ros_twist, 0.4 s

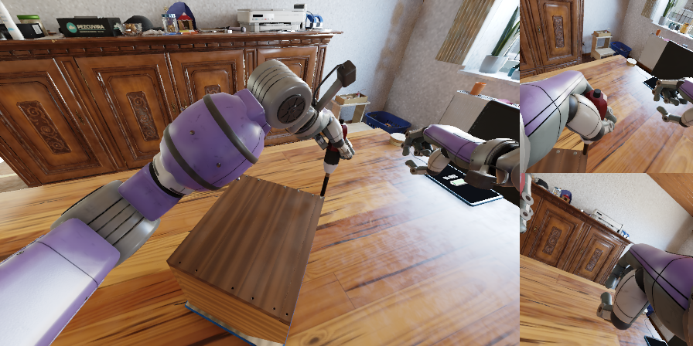R 540 -351 302, 52 13 -85, 85 0 52, 2, tips 18 34 107, 18 59 108, 6 43 74, -10 41 66. L 522 -200 337, -17 -66 -73, -98 17 8, 0, tips 15 -41 122, 22 -47 124, 6 -46 121, -11 -43 55. Base. Head -3 38. Camera 172 -4 567, 78 -4 -62, -5 -100 0

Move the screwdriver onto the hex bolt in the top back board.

right_twist: {linear: {x: 0.000, y: 0.000, z: 0.000}, angular: {x: 0.00, y: 0.00, z: 0.00}}
right_gripper: {position: 0.002}
right_thumb: {thumb_x: 0.000, thumb_y: 0.000, thumb_z: 0.000}
right_index: {index_x: 0.000, index_y: 0.000, index_z: 0.000}
right_middle: {middle_x: 0.000, middle_y: 0.000, middle_z: 0.000}
right_ring: {ring_x: 0.000, ring_y: 0.000, ring_z: 0.000}
left_twist: {linear: {x: 0.000, y: 0.000, z: 0.000}, angular: {x: 0.00, y: 0.00, z: 0.00}}
left_gripper: {position: 0.000}
left_thumb: {thumb_x: 0.000, thumb_y: 0.000, thumb_z: 0.000}
left_index: {index_x: 0.000, index_y: 0.000, index_z: 0.000}
left_middle: {middle_x: 0.000, middle_y: 0.000, middle_z: 0.000}
left_ring: {ring_x: 0.000, ring_y: 0.000, ring_z: 0.000}
cmd_vel: {linear: {x: 0.000, y: 0.000}, angular: {z: 0.000}}
head: {pan: 0.00, tilt: 0.00}
